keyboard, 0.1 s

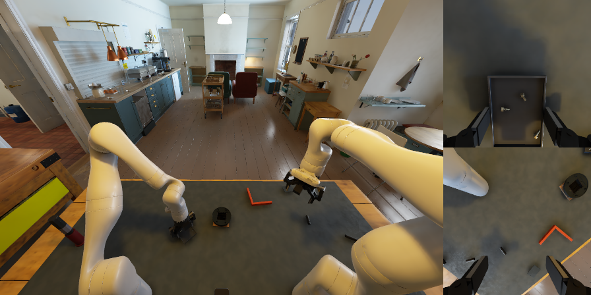R 329 525 401, 0 100 0, -71 0 71, 85. L -200 818 396, -1 100 0, 72 0 69, 78. Camera 843, 0 58 82, 100 0 0

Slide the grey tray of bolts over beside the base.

L> d18 s9 x22
